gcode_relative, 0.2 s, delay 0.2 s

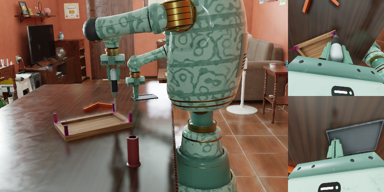R 480 -375 15, -1 0 -100, -75 -66 0, 2. L 443 -24 196, 1 -2 -100, -95 -30 0, 32. Base. Camera -227 1250 483, 36 -90 -26, -93 -37 -3

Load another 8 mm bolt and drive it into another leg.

T1 G91 G1 X0.0 Y0.0 Z0.0 A0.0 B0.0 C0.0 S0.5
T2 G91 G1 X0.0 Y0.0 Z0.0 A0.0 B0.0 C0.0 S22.6
